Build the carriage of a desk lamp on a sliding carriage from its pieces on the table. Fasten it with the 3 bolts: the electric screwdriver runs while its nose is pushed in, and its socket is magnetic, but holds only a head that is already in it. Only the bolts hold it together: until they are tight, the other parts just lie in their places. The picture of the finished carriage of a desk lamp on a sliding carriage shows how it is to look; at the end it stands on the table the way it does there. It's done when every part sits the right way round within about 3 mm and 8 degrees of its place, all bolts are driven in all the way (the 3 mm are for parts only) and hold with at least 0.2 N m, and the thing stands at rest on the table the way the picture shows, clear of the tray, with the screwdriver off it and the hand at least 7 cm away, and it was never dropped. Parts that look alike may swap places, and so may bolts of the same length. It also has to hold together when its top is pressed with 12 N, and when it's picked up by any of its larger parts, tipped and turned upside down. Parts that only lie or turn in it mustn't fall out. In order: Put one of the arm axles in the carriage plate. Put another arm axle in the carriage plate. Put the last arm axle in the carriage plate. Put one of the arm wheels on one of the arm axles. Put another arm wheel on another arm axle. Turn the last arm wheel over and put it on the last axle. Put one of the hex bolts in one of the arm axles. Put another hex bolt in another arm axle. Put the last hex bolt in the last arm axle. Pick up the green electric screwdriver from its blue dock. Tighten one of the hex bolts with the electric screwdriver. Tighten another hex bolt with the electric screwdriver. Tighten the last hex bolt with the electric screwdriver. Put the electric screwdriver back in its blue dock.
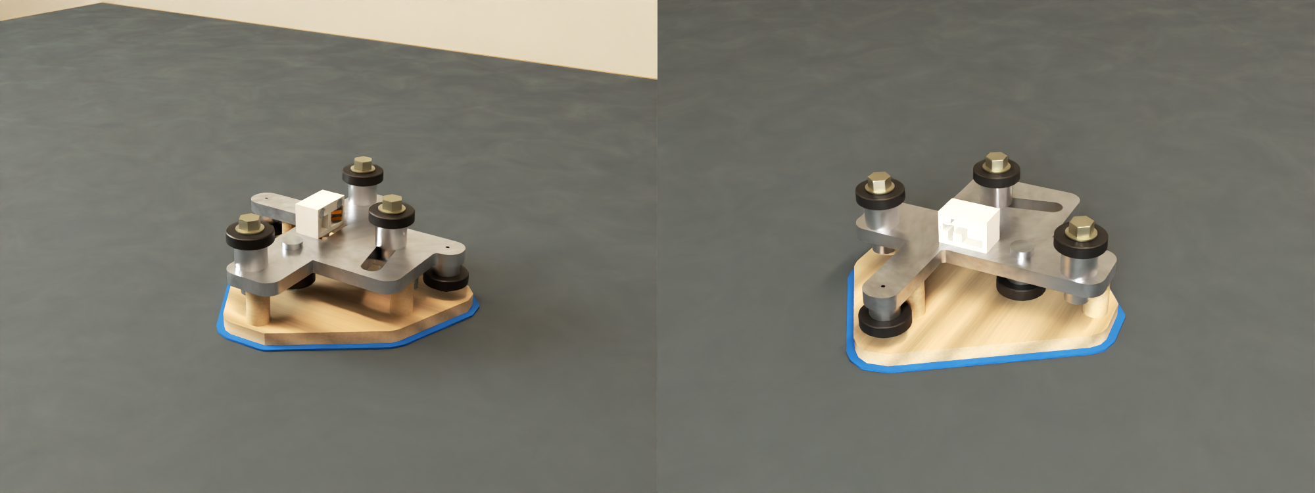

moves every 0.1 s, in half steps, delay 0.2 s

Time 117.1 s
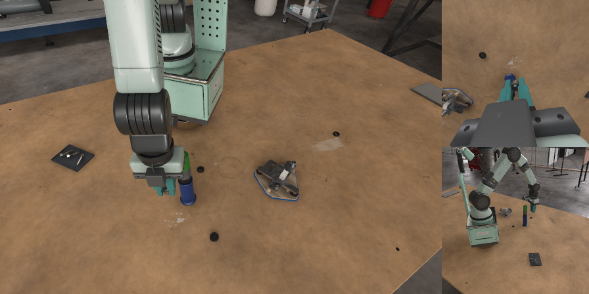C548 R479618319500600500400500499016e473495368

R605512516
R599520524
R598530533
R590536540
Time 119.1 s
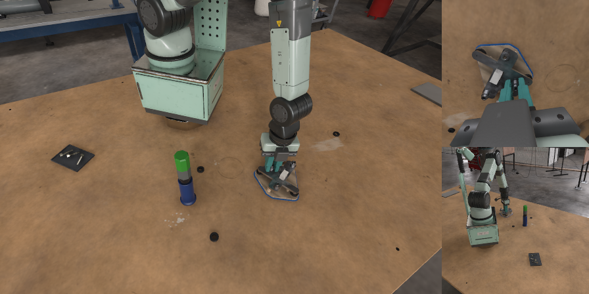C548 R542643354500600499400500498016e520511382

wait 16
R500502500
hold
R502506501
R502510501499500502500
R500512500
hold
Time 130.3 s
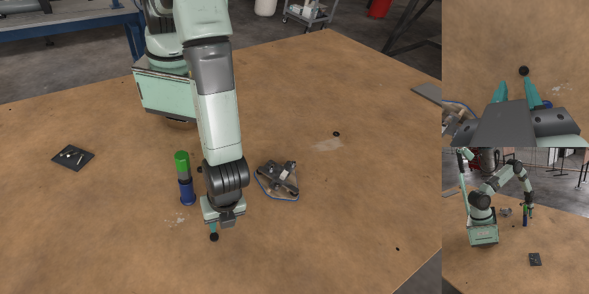C548 R501649308500600500404500473038e486524352

hold
hold
hold
hold
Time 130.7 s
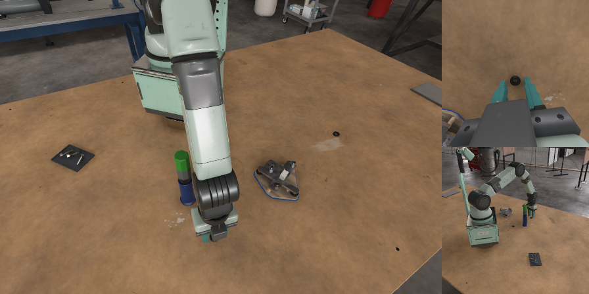C548 R499650305500600500404500472038e484525351

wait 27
R500502500
R500508500
R500514500
R503518500
R503518500
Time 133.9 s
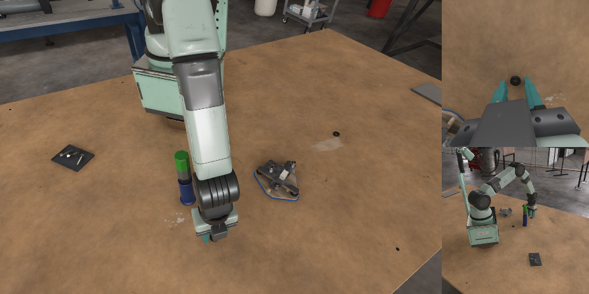C548 R499652306500600500404500472038e485526350

R500514500
hold
R498502499
R498502499500500500462
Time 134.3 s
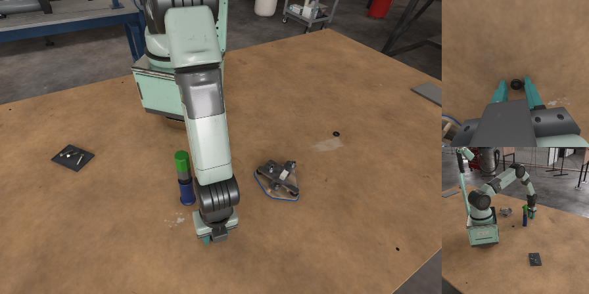C548 R499655306500600500404500472038e485529350

hold
hold
R500502500
hold
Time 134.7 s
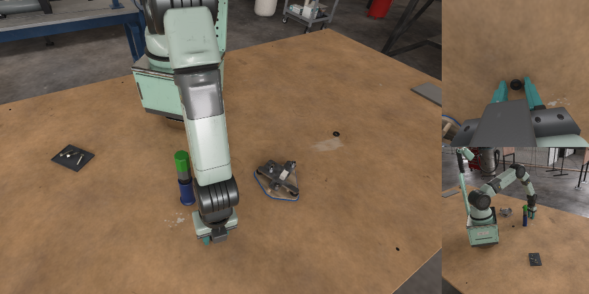C548 R499655305500600500404500472025e485529350

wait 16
R502496501
R505490504
R518476513503496502500
R532464524508490503500
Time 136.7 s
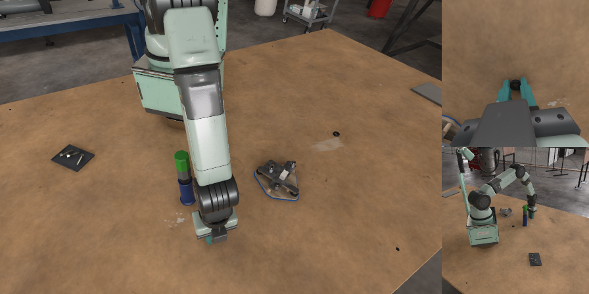C548 R499654306500600500404500472023e485528350

R548456536510486503500
R561454548514482505500
R569460554517480508500
R575468556518480509500
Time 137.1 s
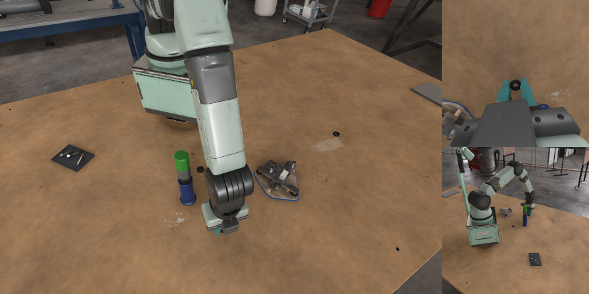C548 R507646312498600506407500464023e491522355

R579474559518478509500
R581480558517478510500
R580488557516478512500
R579494554514478511500
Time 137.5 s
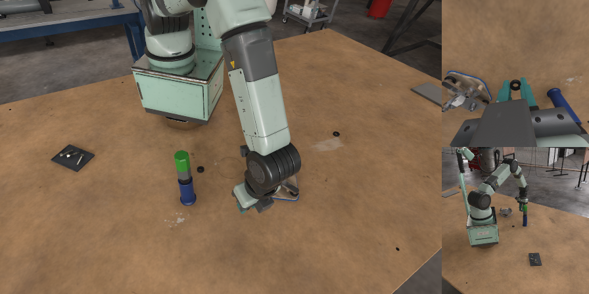C548 R524639324489598518414500449023e502521360

R570500547514482508500
R561502538512484507500
R538504526508488506500
R524506518505492504500
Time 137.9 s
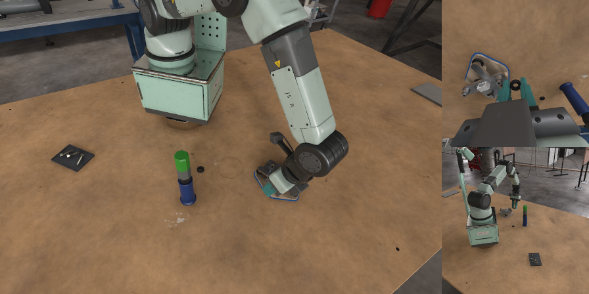C548 R540638335479594525422500437023e513528364

R510504507503498502500
hold
R500500500
hold
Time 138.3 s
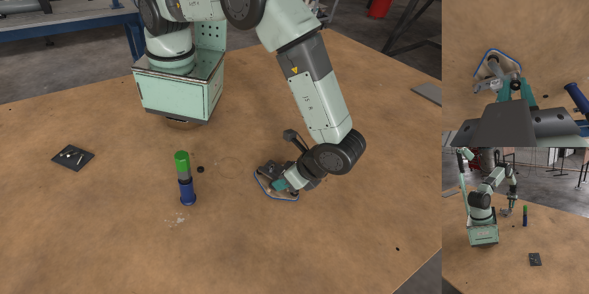C548 R545639338475593528425500434023e516531365

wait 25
R500502503
R502504504
R502508504502500501500
R502510501
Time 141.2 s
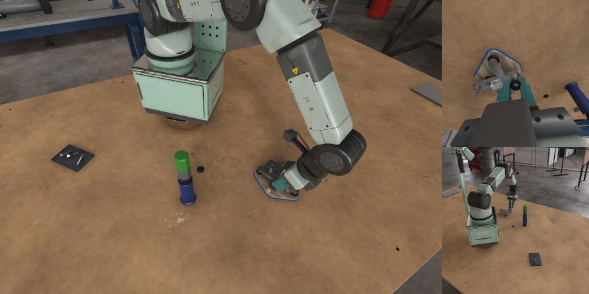C548 R545639338475593528425500434023e516531365

R500506500
R499502502
R495502504498500496500
R495502504496500495500
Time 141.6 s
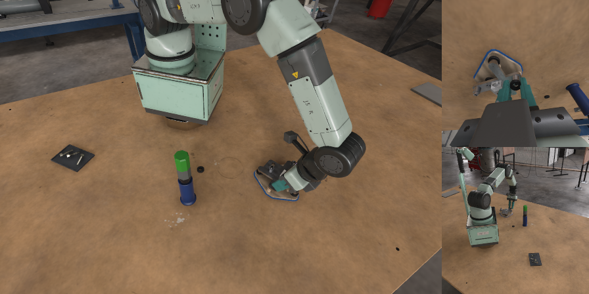C548 R545641339475593528425500434023e516532365

R498500503492500491500
R499502504487500488500
R498502503482500484500
R498502503482500484500
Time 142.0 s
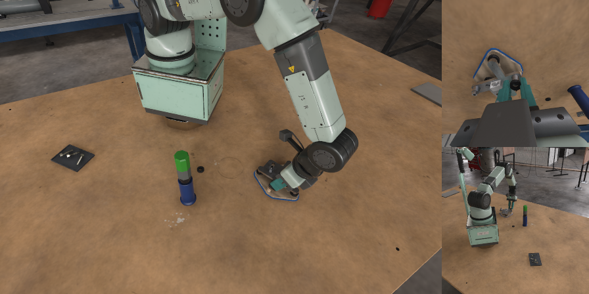C548 R544641340482596521425501434023e514527366

R499500502480500483500
R497502500480500483500
R499502502482500484500
R500502500485500486500
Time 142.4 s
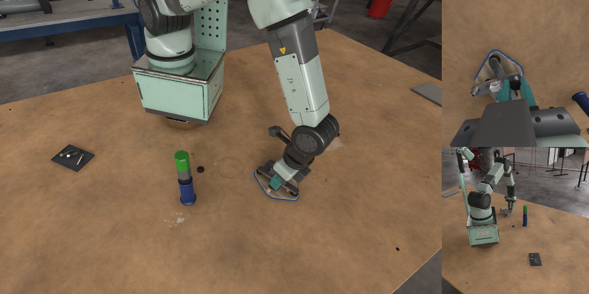C548 R544642340493599508425500434023e512518368

R502502497490500490500
R505502494
R505504494
hold
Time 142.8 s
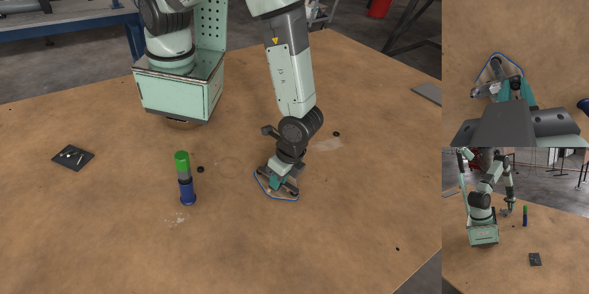C548 R544642339500600501425501434023e511515370

R500504500
R500504500
hold
hold
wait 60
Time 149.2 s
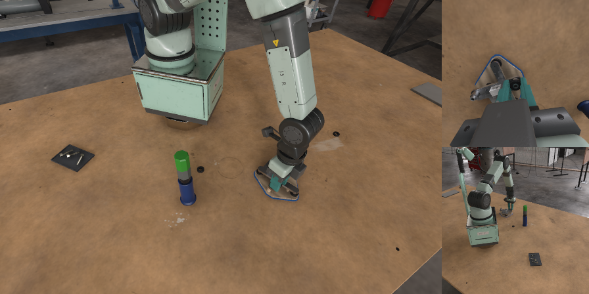C548 R544643339500600501425501434023e511516369

hold
hold
R499504502500500500515
R499504502500500500510
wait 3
R501494498
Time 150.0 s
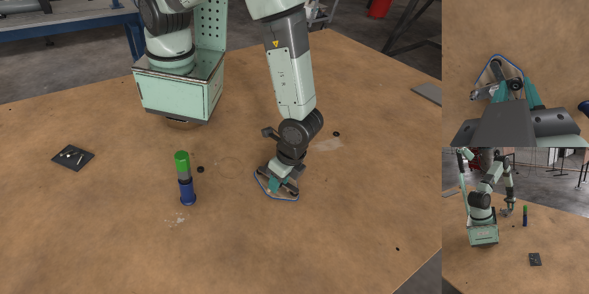C548 R544643339500600501425501434033e511516369

R500488500
R494480501
R486474505
R467474510500502500500
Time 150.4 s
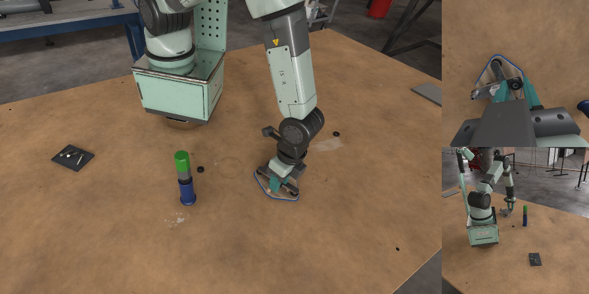C548 R544641339500600501425501434033e510514370

R446476515500504500500
R424486521500504500500
R410498527500506500505
R403506530499506502500
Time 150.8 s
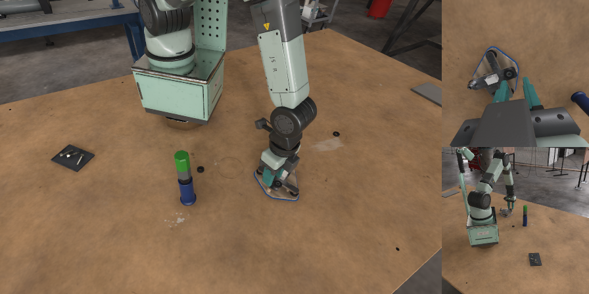C548 R535636342501600500424501435033e504507371

R406510529499506502500
R408518533500506500500
R408524536500506500500
R411532539500506500500
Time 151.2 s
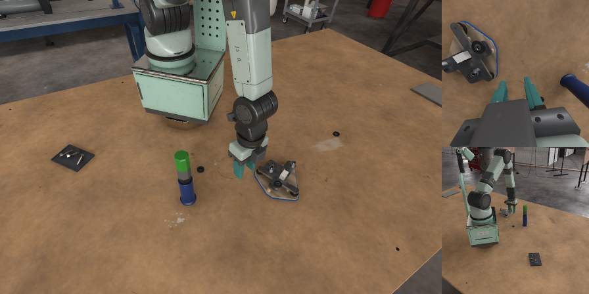C548 R512638349500600500421500439038e496502370

R411538539500506500500
R421540536
R437534528500504500500
R453526520
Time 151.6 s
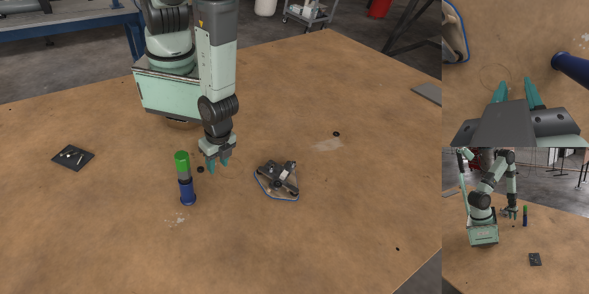C548 R494646357501600499419500442038e491506364

R470516513
R487508508
hold
hold
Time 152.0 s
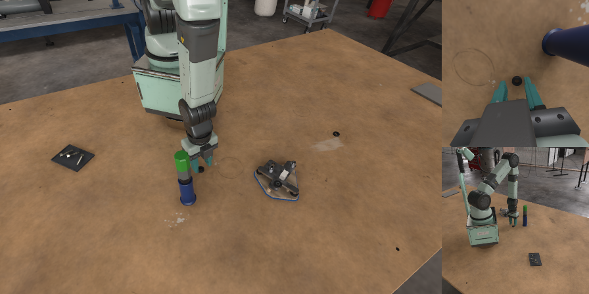C548 R487650361501600499418500443038e489510361

hold
hold
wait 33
R500504500
R498508499
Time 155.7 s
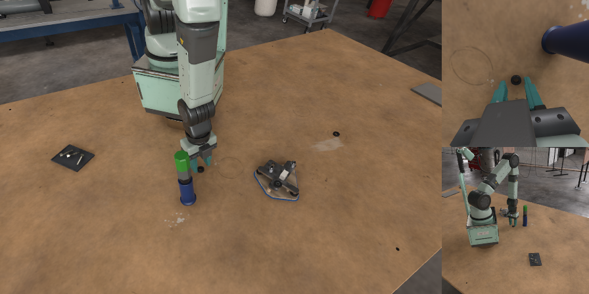C548 R487650361501600500418500443038e489510361

R498514499
R500518500
R500518500
R500512500
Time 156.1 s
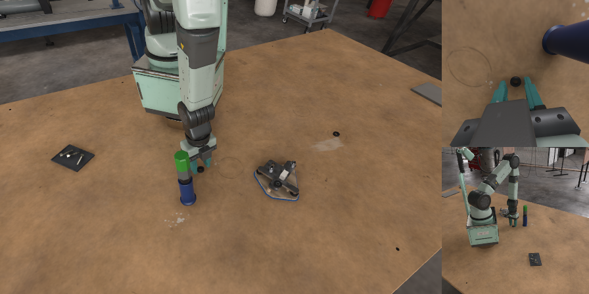C548 R487653361501600500418500443038e490513359

R501506498
hold
hold
R500502500500502500462
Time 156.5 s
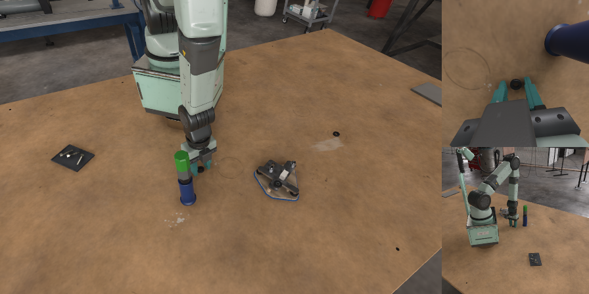C548 R487655360501600500418500443038e490514358

hold
R500502500500500500500
hold
hold
hold
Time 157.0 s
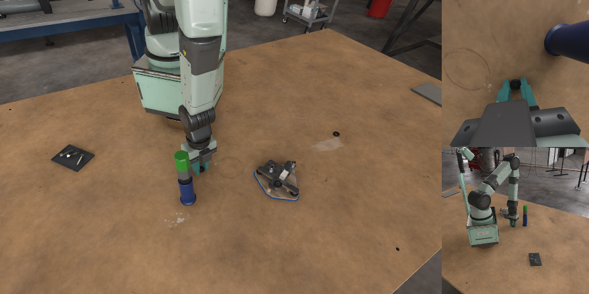C548 R487655360500600500418500443023e491514359

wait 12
R500500500
R503494500502500501500
R510484497
R524470491503498502500
R539460484508494506500
R558456479511492508500
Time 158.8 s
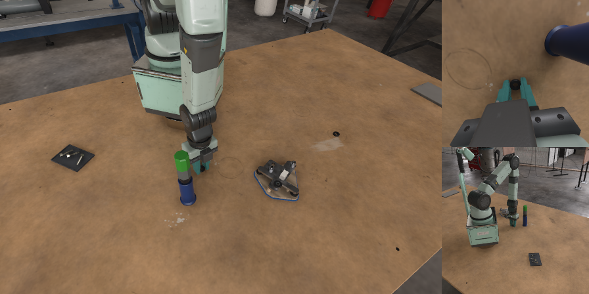C548 R489651360499600501418500443023e491511361

R574458475513492510500
R585460473514490511500
R594464475516490512500
R598476483515490514500
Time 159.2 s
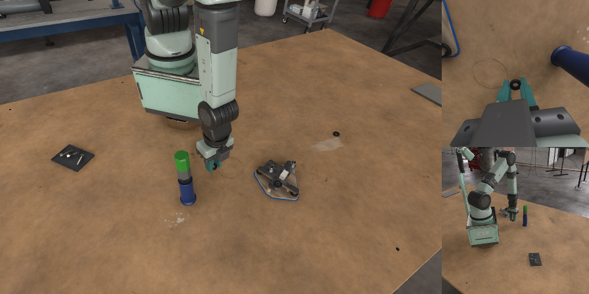C548 R504642354492599510422500438023e496505367

R602484491513490512500
R600494500513490512500
R599500504512492511500
R588504506510492510500
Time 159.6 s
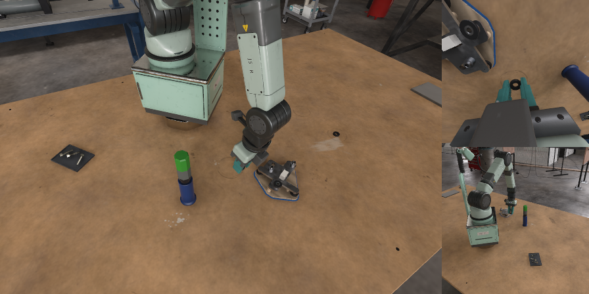C548 R523638352483597518426500433023e507511370

R568504506510494507500
R545504506506496505500
R529504504503496502500
R512504501502498501500
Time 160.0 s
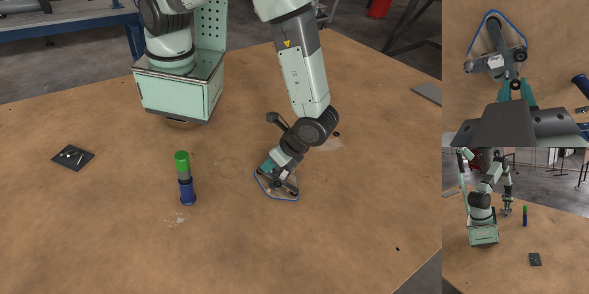C548 R540638353475594525430500429023e516520370

hold
hold
hold
hold
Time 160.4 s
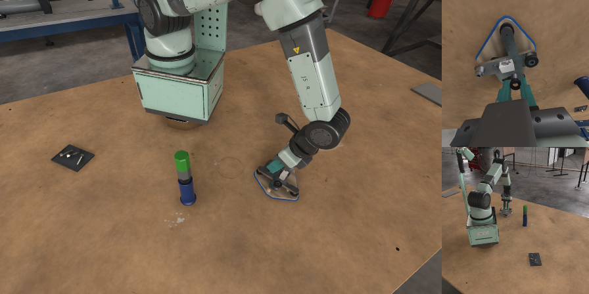C548 R543639353474593525431500428023e517522370

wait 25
R502502501
R500504503502500501500
R500508503
R499508502
R499506502
